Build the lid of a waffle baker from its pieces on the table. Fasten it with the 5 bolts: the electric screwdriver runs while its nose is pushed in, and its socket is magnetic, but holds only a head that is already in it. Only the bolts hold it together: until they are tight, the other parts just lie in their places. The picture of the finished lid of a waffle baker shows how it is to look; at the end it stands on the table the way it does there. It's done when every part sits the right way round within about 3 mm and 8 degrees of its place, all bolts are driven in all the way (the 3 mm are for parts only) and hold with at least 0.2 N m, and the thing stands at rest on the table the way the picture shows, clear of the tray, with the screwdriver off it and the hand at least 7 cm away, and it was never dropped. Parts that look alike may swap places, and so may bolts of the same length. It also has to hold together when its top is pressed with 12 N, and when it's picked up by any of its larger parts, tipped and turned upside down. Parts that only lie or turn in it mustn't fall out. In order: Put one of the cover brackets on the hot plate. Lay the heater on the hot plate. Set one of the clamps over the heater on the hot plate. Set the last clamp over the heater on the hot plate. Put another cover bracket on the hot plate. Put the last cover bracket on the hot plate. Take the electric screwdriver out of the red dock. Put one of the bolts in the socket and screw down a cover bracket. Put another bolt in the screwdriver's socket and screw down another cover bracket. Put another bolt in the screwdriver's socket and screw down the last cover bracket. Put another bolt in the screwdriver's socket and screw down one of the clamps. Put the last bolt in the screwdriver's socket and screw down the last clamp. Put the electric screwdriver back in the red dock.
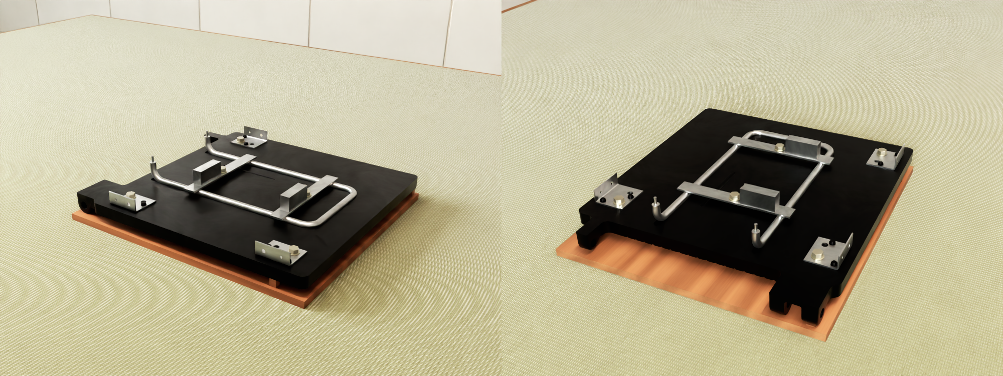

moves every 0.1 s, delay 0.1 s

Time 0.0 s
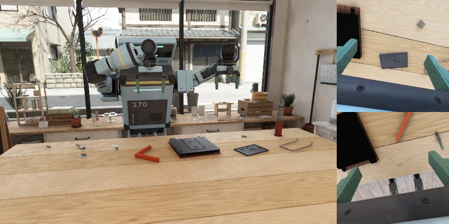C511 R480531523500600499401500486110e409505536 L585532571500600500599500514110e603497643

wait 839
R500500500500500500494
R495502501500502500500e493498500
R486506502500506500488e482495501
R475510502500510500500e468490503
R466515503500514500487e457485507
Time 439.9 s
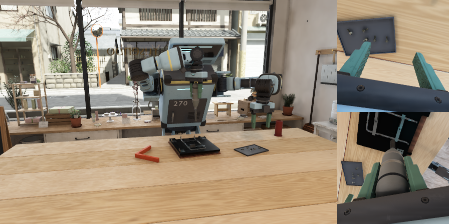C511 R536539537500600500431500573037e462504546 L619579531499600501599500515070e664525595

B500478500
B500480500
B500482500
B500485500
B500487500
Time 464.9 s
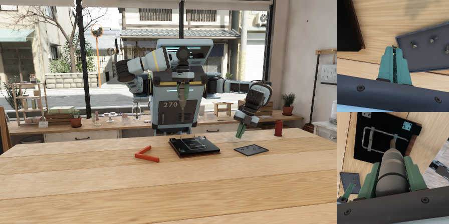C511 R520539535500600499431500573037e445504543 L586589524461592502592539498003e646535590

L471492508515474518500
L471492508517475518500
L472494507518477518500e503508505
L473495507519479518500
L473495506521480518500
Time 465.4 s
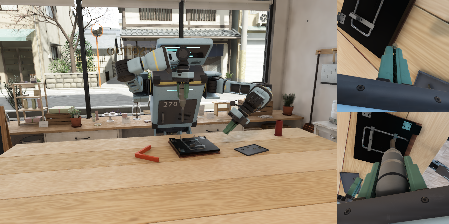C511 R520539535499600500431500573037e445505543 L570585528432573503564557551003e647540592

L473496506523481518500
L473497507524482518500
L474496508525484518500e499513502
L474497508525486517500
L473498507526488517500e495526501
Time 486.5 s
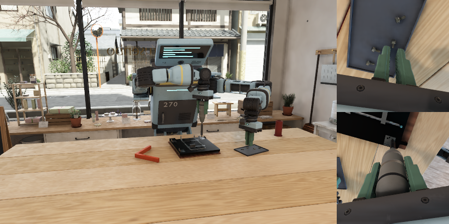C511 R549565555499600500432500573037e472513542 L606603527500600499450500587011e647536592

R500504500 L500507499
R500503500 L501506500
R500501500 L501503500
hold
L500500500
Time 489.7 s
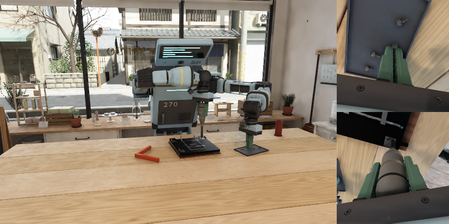C511 R549567555499600499432500573037e472515542 L606606527500600499450501587003e647537591

R500500500
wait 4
R500502500
R500503500
hold
R500503500
hold
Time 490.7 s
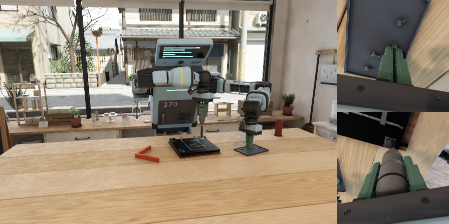C511 R549568555499600499432500573037e472515542 L606606527500600499450501587003e647537591

hold
hold
hold
Re500508499
R500503500
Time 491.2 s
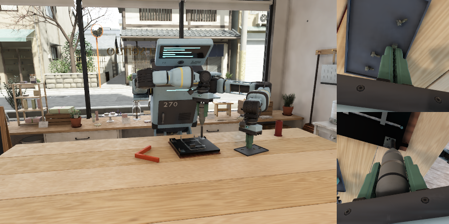C511 R549568555499600499432500573037e472515542 L606606527500600499450501587003e647537591

L500494500
L500484499
L492475501500502504500
R500503501 L481469502500504511500
R500504501 L469471503499507519500
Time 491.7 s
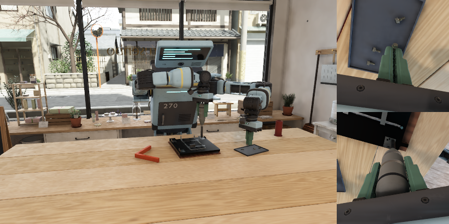C511 R549568555499600499432500573037e472517542 L604600527497600499451500587003e648537592

L458477505498510526500
R500503500 L452483505497511530500e504508506
L450485504496512532500
R500503500 L450487504495511532500
L450488506494510533500
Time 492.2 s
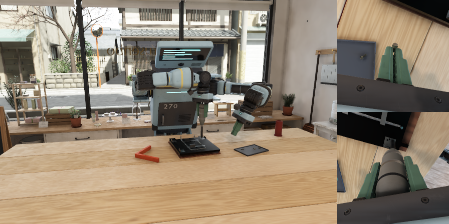C511 R549568555500600499432500573037e472518541 L582588530453588500472485595003e649540595

L451491507492509533500
L451493506491507533500
R500503500 L452495505491506532500
R500504500 L454497505490505531500e487538500
L462499504491503527500
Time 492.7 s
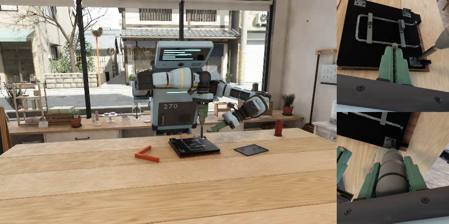C511 R549568555499600499432500573037e472518541 L556582534411546503497489599003e648556596

L472500502493502520500
L484500501496501512500
L494499500
R500503500
hold
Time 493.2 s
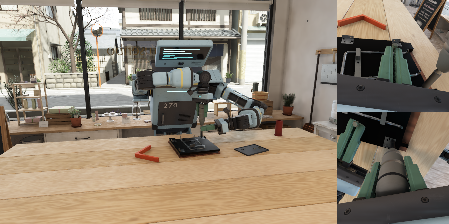C511 R549569555500600499432500573037e472517541 L543582535401517503503499600003e642569596

hold
R500504500
hold
hold
hold
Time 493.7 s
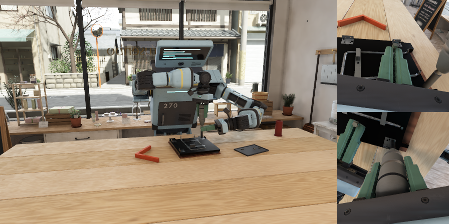C511 R549569555500600499432500573037e472517541 L543582536401517503503499600003e642569596

hold
hold
hold
hold
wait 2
Re501509498
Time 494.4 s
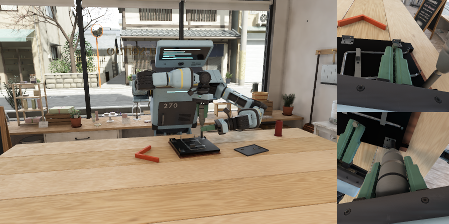C511 R549569555500600499432500573037e472517541 L543582536401517503503499600003e642569596

hold
R500504500
R500504500
R500499500
R500495501
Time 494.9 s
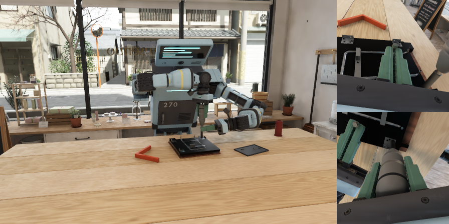C511 R549569555500600499432500573037e472519541 L543582536401517503503499600003e642568597

R500492501
R500486501
R497475499
R493469495
R482468486
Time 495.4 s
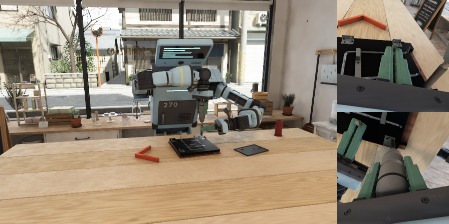C511 R548563555499600500432500573037e472516542 L543582535401517503503499600003e642568597

R470471478 L499500500
R464473474 L492500500
R463476474e463486501 L484500500
R463477475e463480505 L475500500
R465477476 L467500500
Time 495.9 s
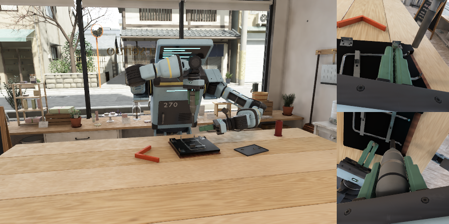C511 R533548544500600500432500573037e456510541 L540582535401517503503499600003e640569595

R472481481 L461499501
R480487487 L462500501
R490492493 L470501501
L480500500e490499490
R500499500 L490500500
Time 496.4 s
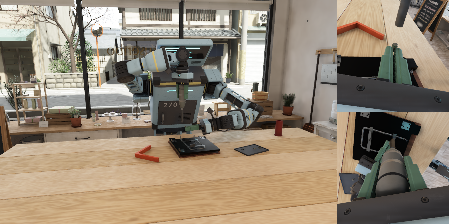C511 R519540535500600500432500573037e445506543 L521582536401517503503499600003e632571587

L497500500
hold
hold
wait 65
R501503501
R502510501
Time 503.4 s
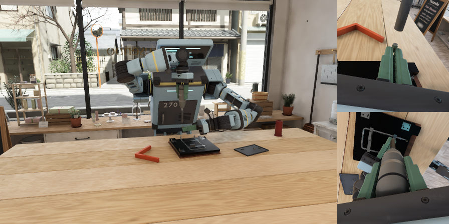C511 R520540535500600499432500573037e444506543 L519582536401517503503499600003e631571585

R502513502
R500510502
R500506501
R500504500
R500504500
